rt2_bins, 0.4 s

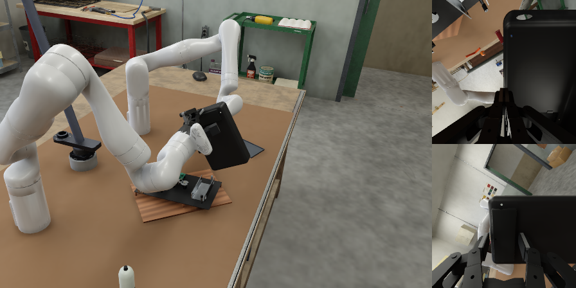R 491 -26 309, 1 100 1, 49 1 -87, 51. L 469 32 210, 0 -100 -1, 87 0 50, 0. Camera 830 -972 829, -25 82 -51, 94 33 6

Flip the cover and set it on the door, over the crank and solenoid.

0 128 128 128 128 128 128 223 128 128 128 128 128 128 255
